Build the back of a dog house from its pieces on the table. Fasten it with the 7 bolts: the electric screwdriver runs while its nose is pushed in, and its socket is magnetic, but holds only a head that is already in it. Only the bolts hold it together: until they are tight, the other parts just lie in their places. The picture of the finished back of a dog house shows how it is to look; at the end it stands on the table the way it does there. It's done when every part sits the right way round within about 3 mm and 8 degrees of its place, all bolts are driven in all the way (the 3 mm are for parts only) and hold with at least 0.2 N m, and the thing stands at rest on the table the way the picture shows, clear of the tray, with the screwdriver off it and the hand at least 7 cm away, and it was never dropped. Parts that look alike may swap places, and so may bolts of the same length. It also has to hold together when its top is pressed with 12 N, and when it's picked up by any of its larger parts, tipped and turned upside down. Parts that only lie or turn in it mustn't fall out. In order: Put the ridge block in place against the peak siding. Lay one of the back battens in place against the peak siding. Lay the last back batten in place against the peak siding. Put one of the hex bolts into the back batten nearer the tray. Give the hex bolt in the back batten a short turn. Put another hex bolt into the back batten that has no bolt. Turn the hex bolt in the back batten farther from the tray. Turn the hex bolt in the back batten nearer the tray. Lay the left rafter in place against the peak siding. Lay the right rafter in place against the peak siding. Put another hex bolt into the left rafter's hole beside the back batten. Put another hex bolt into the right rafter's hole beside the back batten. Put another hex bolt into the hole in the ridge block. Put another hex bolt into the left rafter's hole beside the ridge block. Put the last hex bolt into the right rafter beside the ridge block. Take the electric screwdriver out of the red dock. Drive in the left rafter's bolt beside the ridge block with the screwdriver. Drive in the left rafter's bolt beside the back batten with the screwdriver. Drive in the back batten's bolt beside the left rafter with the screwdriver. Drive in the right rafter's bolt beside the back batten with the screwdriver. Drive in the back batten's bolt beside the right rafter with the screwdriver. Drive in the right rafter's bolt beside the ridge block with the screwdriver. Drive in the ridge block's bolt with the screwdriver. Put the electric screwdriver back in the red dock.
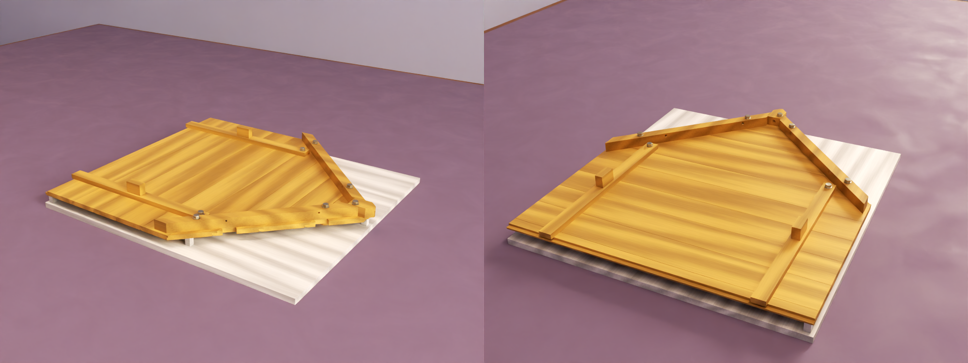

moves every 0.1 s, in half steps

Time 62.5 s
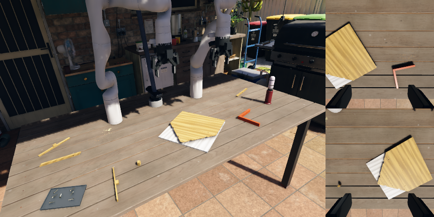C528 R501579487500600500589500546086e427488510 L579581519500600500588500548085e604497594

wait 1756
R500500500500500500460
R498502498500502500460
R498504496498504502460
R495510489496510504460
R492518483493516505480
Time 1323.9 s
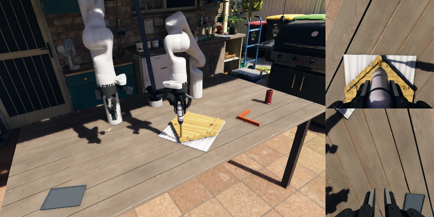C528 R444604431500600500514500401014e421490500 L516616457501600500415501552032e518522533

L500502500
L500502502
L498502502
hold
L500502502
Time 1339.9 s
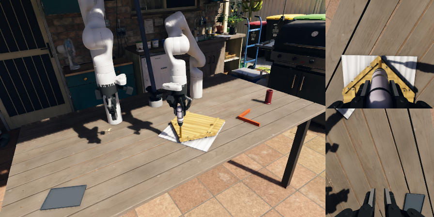C528 R444604431500600500514500401014e421490500 L515619457501600500415501552032e518522534

L500510502
hold
hold
L500510502
hold
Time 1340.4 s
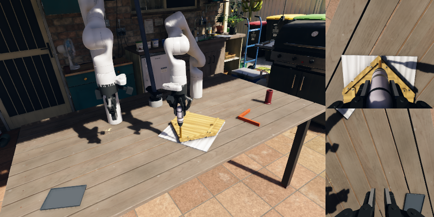C528 R444604431500600500514500401014e421490500 L515619457501600500415501552032e518522534

hold
L500510502
hold
hold
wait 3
L500512502
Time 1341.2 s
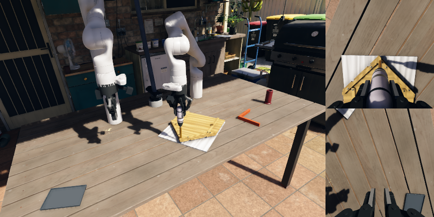C528 R444604431500600500514500401014e421490500 L515619457501600500415501552032e518522534

hold
hold
hold
hold
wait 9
L502506502
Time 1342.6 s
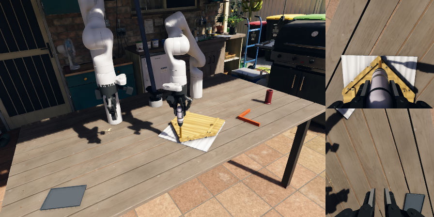C528 R444604431500600500514500401014e421490500 L515619457501600500415501552032e518522534

L502500500500500502500
L508498499501500506500
L514500499501500512500
L520500500500500516500e533488495
L526502499500500520500
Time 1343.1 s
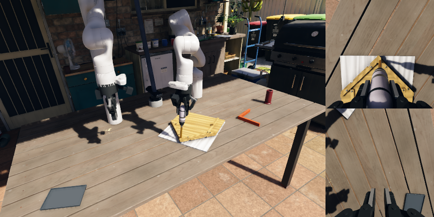C528 R444604431500600500514500401014e421490500 L518618457493600500415494552032e523520533

L530504499501500524500
L532506499501500526500
L530508499501500524500
L526508499500502522500
L522508498500502520500
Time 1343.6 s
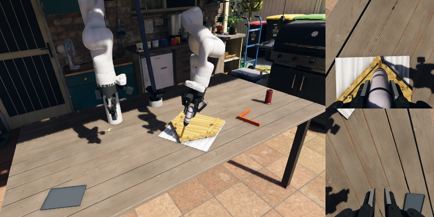C528 R444604431500600500514500401014e421490500 L528620457468595501420472553032e539518529

L518506500500500516500
L510500499501500510500
L502494500
L500484500
L502472502
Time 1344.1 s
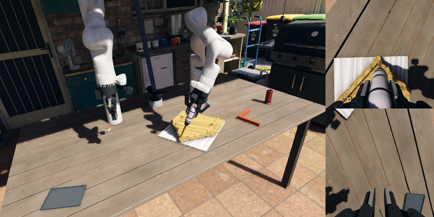C528 R444604431500600500514500401014e421490500 L529620457463593501421467552032e544518528

L513468505
L529478513500498498500
L545488529500500496500e506480519
L564484541498500496500
L581484551499500494500
